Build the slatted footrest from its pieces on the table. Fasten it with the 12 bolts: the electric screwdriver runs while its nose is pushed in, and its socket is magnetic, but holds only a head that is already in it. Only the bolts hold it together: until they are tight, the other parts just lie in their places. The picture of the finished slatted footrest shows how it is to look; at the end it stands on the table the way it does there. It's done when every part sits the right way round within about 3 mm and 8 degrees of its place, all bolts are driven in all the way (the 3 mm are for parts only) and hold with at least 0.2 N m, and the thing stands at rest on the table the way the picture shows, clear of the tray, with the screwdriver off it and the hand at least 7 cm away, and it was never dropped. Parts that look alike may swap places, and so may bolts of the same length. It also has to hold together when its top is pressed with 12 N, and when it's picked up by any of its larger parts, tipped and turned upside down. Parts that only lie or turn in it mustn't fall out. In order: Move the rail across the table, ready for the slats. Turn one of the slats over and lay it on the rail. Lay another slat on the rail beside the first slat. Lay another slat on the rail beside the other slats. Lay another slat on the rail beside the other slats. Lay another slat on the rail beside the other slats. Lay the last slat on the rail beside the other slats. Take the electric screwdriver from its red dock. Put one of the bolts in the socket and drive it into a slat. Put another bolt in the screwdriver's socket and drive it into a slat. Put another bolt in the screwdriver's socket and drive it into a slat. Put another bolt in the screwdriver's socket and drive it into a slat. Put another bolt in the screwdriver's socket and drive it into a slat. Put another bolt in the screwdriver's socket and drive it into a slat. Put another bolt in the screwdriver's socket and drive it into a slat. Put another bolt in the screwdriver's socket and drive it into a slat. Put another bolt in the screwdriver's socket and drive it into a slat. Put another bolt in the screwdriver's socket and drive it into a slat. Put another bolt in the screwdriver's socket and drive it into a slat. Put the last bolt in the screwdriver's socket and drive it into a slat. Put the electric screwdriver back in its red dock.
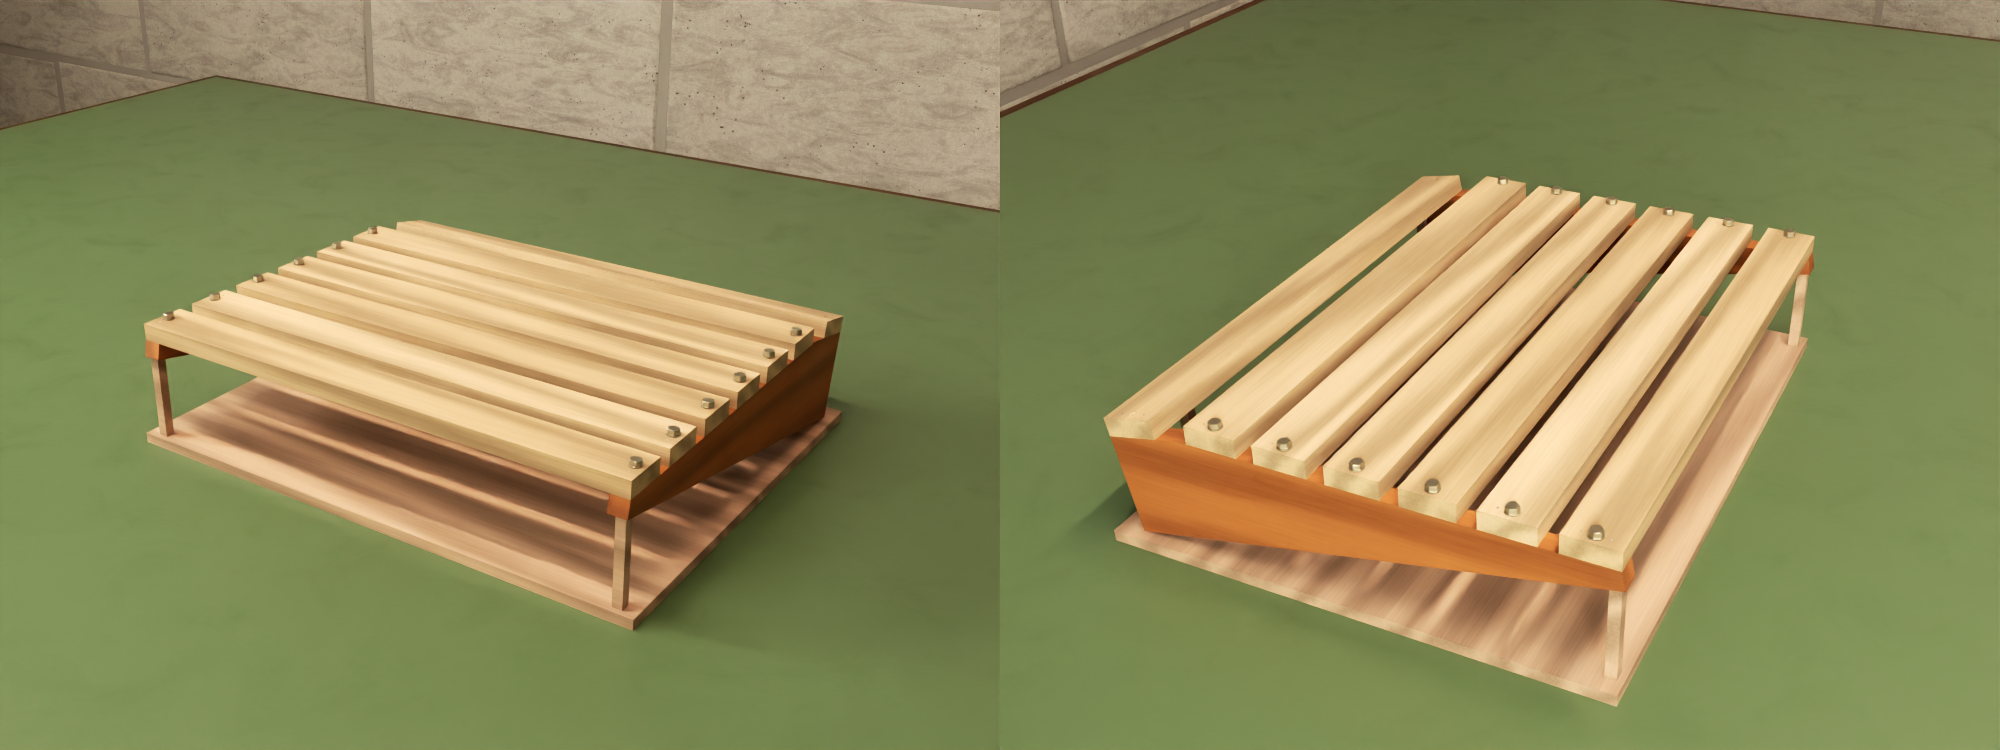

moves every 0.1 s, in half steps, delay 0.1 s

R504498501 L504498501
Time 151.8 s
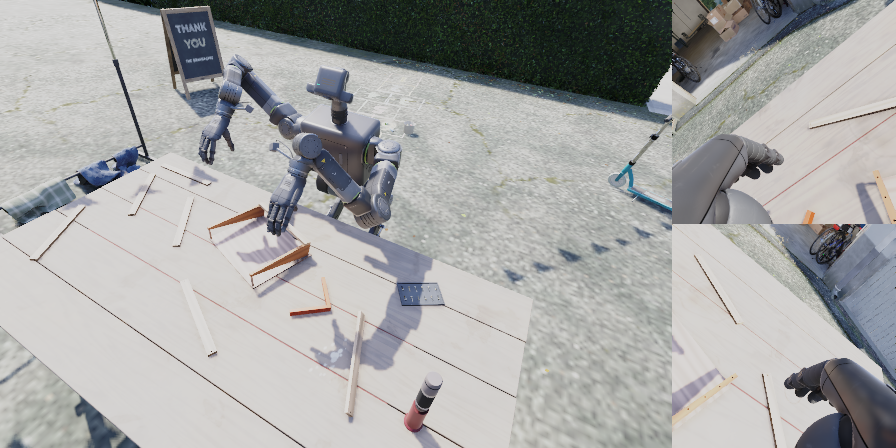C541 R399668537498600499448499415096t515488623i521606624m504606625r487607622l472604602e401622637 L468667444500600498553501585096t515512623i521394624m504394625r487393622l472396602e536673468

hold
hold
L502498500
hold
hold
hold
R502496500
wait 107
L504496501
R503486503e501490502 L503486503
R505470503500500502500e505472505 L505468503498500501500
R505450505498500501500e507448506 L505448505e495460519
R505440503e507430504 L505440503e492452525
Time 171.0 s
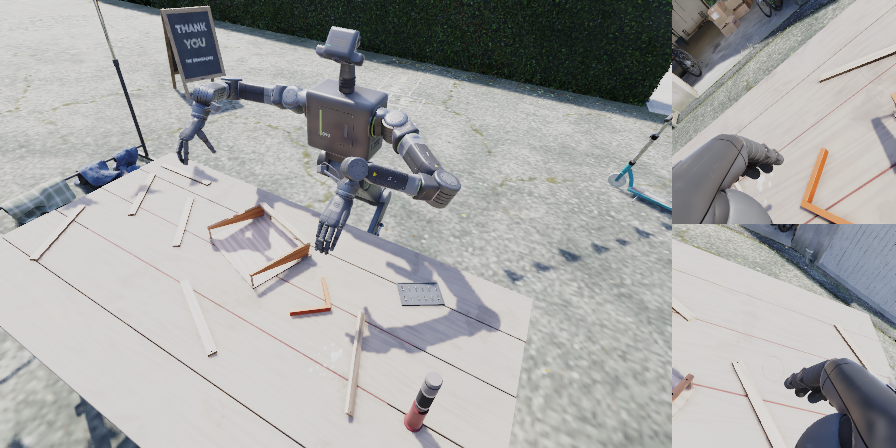C541 R378678538518598488428505431096t515488623i521606624m504606625r487607622l472604602e387650636 L502684445500600498553502585096t515512623i521394624m504394625r487393622l472396602e590657479

R560536408506482508500e481546396
R564522411505482512500e485528395
R565512415504482516500e490514399
R560504424504482517500e495504406
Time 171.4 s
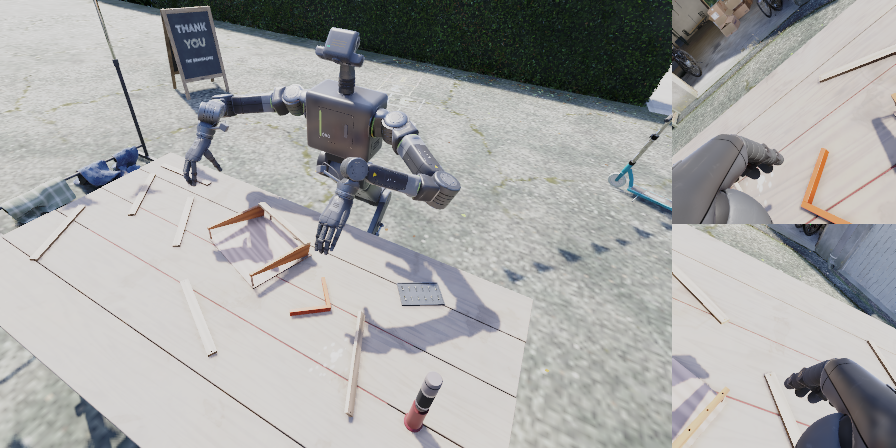C541 R390685520514599495437505423096t515488623i521606624m504606625r487607622l472604602e384657615 L502684445500600498553502585096t515512623i521394624m504394625r487393622l472396602e590657479

R553496435504484517500e499494415
R546494448504486517500
R537490460502490515500e504488443
R528492472501492513500
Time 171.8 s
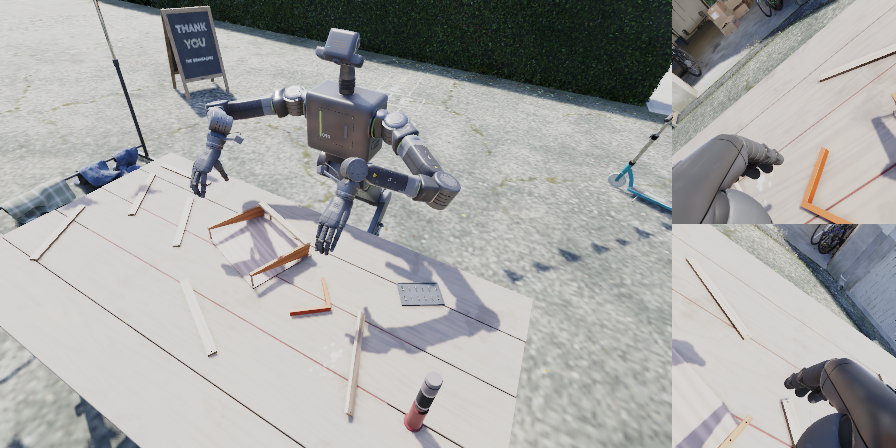C541 R399685507503600499445501416096t515488623i521606624m504606625r487607622l472604602e384656600 L502684445500600498553502585096t515512623i521394624m504394625r487393622l472396602e590657479

R517494484
hold
R502496500
hold
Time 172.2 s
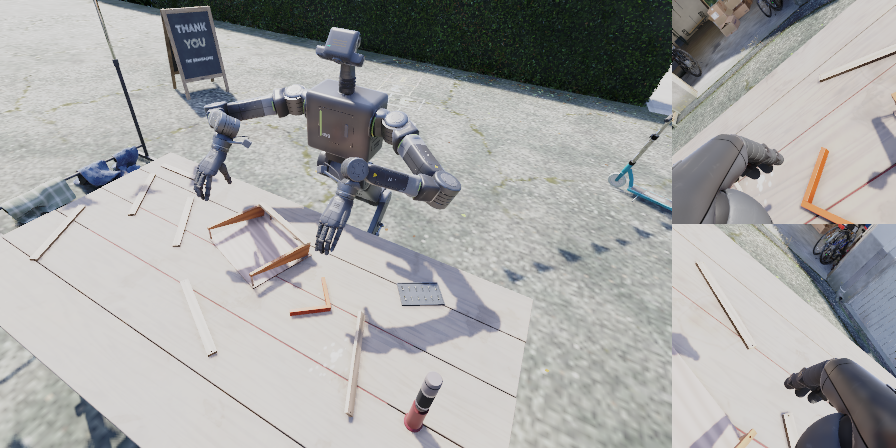C541 R402684504498600500447499415096t515488623i521606624m504606625r487607622l472604602e385655596 L502684445500600498553502585096t515512623i521394624m504394625r487393622l472396602e590657479

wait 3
Rt500501500r500498500l500499501 Lt500499500r500502500l500501501
Rt500507502i500496501m500498500 L501498502t500493502i500504501m500502500
Rt500517504i500492503m500495501r500494500l500496502 Lt500483504i500508503m500505501r500506500l500504502
Rt501533504i499482504m500488501r500495500 Lt501467504i499518504m500512501r500505500
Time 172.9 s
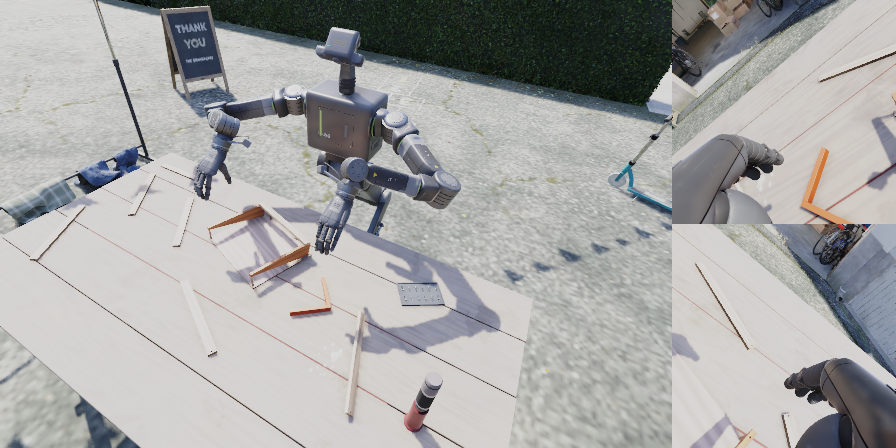C541 R402684504499600499447499415096t515492624i521603625m504605625r488605622l472603603e385655596 L502684445500600498553502585096t515508624i521397625m504395625r488395622l472397603e591657479

Rt501533502i499482503m500488500r500493500l500495503 Lt501467502i499518503m500512500r500507500l500505503
R500498502t501534498i499482502m500489500 Lt501466498i499518502m500511500
Rt501520496i500488500m500493500r500495500l500496502 Lt501480496i500512500m500507500r500505500l500504502
Rt499488497i501496497m500487499r500483500l501487504 L501496504t499512497i501504497m500513499r500517500l501513504
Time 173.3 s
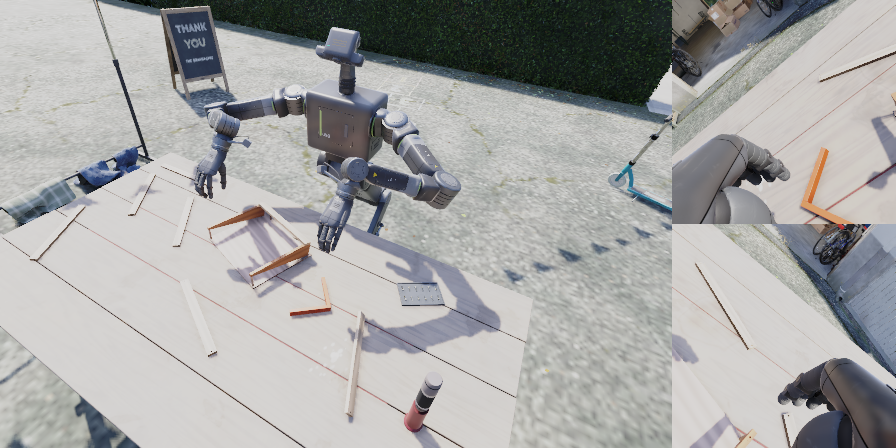C541 R402684504499600499447499415041t516530626i520582629m504592626r488597622l472598606e385655596 L502684445500600498553502585041t516470626i520418629m504408626r488403622l472402606e591657479

Rt499480499l501485503 Lt499520499l501515503
R501498502500498502500t499480500i501503498m500493500r500489500l500489502 Lt499520500i501497498m500507500r500511500l500511502
Ri500502499m500499500 Li500498499m500501500r500503500
hold
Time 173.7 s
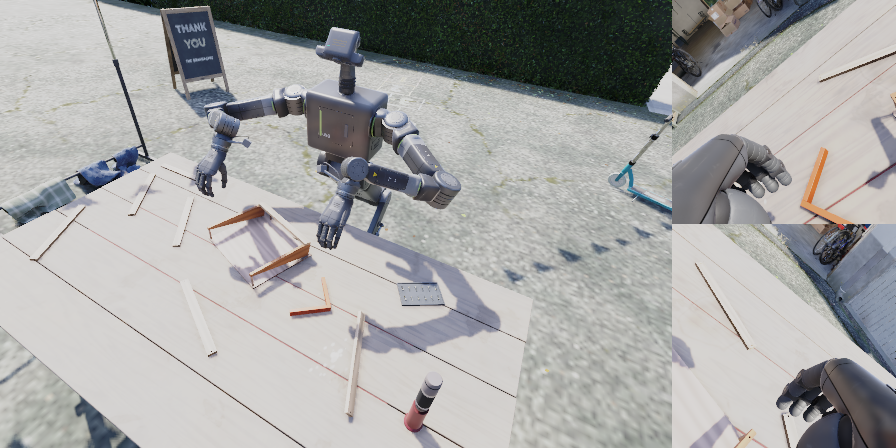C541 R402684504498600499448498415049t515516625i521580626m504581625r488582622l473583609e385655597 L502684445500600498553502585049t515484625i521420626m504419625r488418622l473417609e591657479

Ri500499500m500499500r500499500l500499500 Li500501500m500501500l500501500
Rt500503500i500498500r500498500 Lt500497500i500502500r500502500
Rt500510499i500495500m500497500 L501498502t500490499i500505500m500503500
Rt501518497i500491499m500495499 Lt501482497i500509499m500505499
Rt500498500i500501500m500499500 Lt500502500i500499500m500501500
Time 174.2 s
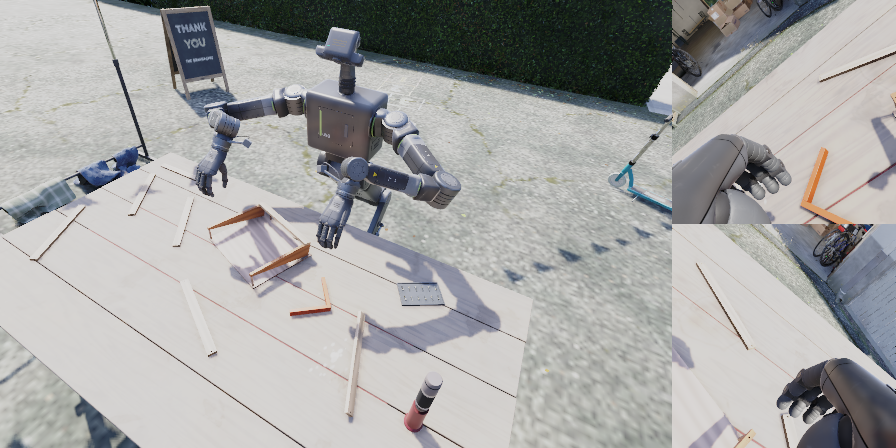C541 R402684504498600499448498415048t515516625i521578625m504580625r488580622l472582609e385655597 L502684445500600498553502585048t515484625i521422625m504420625r488420622l472418609e591657479

Rm500501500 Lm500499500
hold
hold
Rm500501500 Lm500499500
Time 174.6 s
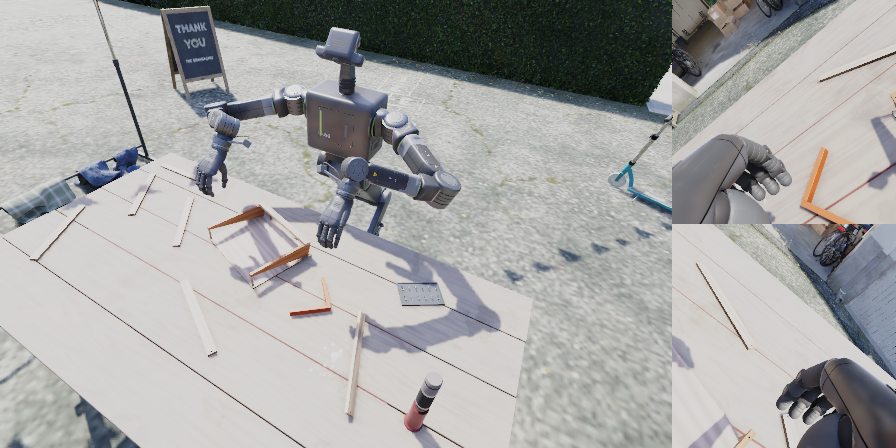C541 R402684504498600499448498415048t515516625i521579625m504579625r488580622l472582609e385655597 L502684445500600498553502585048t515484625i521421625m504421625r488420622l472418609e591657479

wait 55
R501500502500498500500 L500500502500502500500
R503502505500492500500 L495500505500508500500
R506506508500482500500 L488504507500518500500
R509510513500470500500 L481508510500530500500
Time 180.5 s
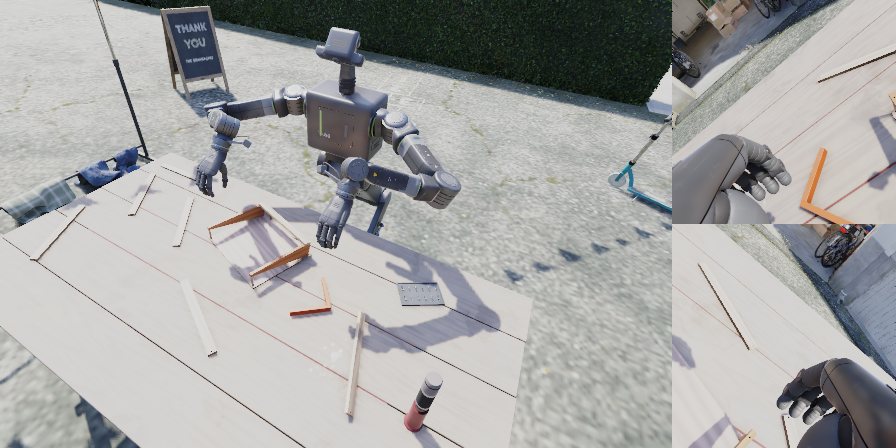C541 R402684504498600499450498413050t515514625i521579625m504579625r488580622l472582609e385655597 L502684445500600498555501584050t515486625i521421625m504421625r488420622l472418609e591657479

R515516516500458500500m500499500l500499500 L474512512500542500500l500501500
R517518521498450500500e494496542 L469512515500552502500
R519520521498446500500t500501500i500499500r500499500 L467512516500556502500
R519520521500444498500 L465514516500558500500
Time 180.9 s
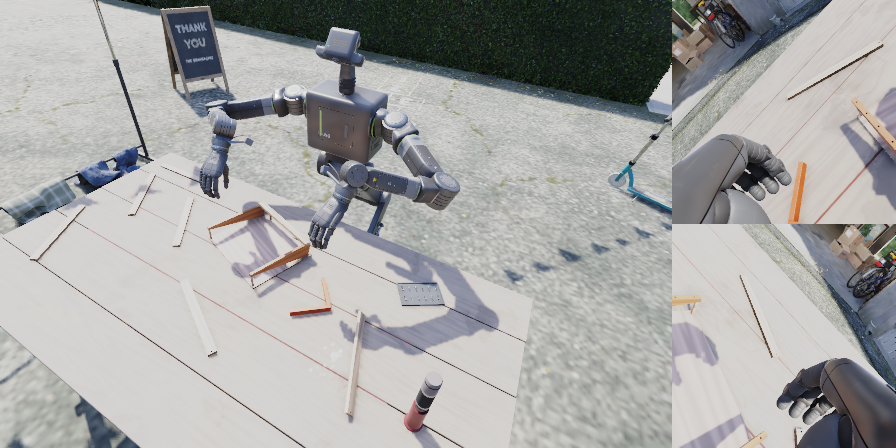C541 R405687507498600499474498403050t515514625i521579625m504579625r488580622l472581609e384656603 L496686448500600498575501566050t515486625i521421625m504421625r488420622l472419609e590659479

R520518519500444498500 L465512516500556500500t500499500i500501500m500501500r500501500
R519522521500444500500 L465516516500556500500
R519522521498444500500m500499500l500499500 L465516518500558502500
R519522521500444500500 L467516516500558502500e467506494
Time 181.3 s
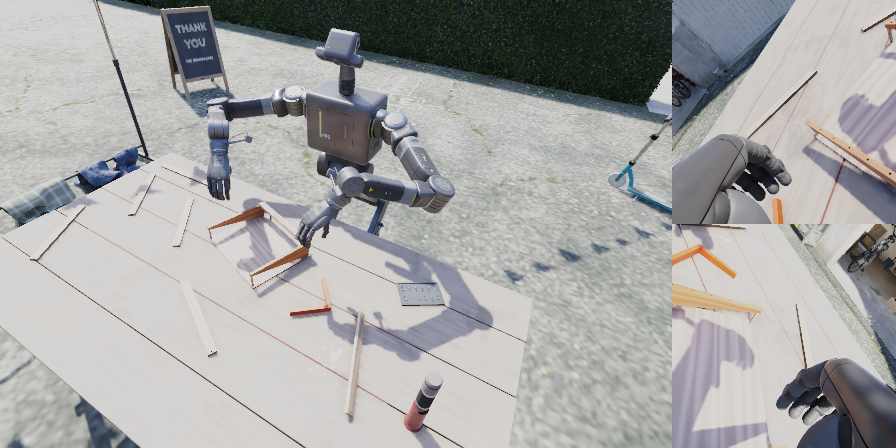C541 R409693511499600499518499402048t515515625i521578625m504579625r488579622l472581609e384657610 L487690452499600499596501527049t515485625i521421625m504421625r488421622l472419609e584662478

R519522521500444500500t500501500i500499500r500499500 L467514516500558502500
R521524522500444500500 L465514516500558500500
R519524521500446500500 L465516516500558500500
R516518518500452500500 L465514516500558500500
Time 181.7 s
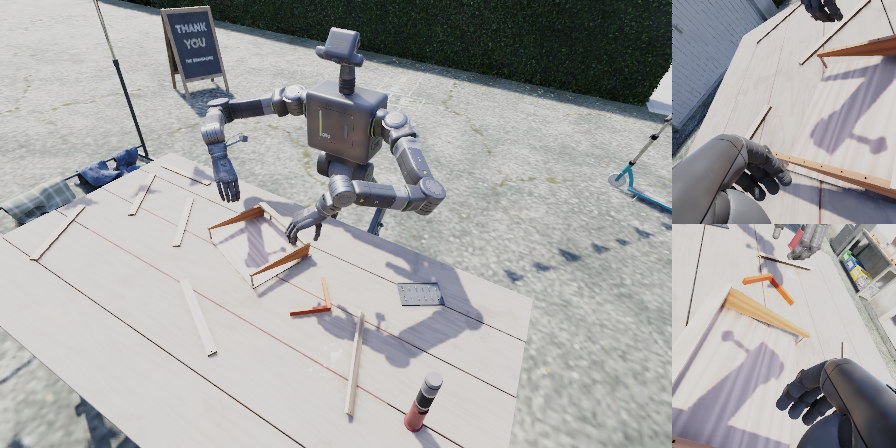C541 R413698515500600498554499416047t515516625i521578625m504578625r488578622l472580609e384658610 L479694456498600499599502487048t515485625i521422625m504421625r488421622l472419609e575663476

R515512516500462500500 L465512516500558500500t500499500i500501500m500501500r500501500l500501500
R512508511500474500500 L465514516500558500500
R506504508500486500500 L465514516500556502500
R503500503500494500500 L465514516500556502500
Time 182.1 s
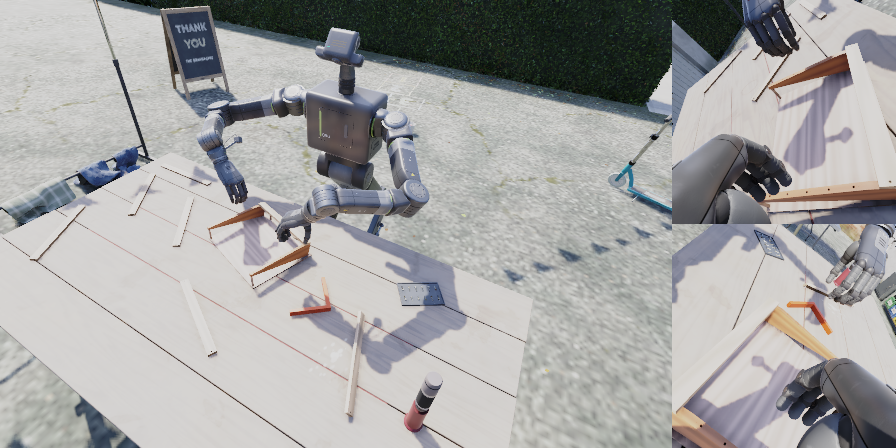C541 R416701518501600498572498431047t515516625i521578625m504578625r488578622l472580609e385660608 L472697460498600501586502449047t515484625i521422625m504422625r488422622l472419609e561664475

L467512515498554500500
L472512514498548500500
L479510511500538500500
L485508509500526500500
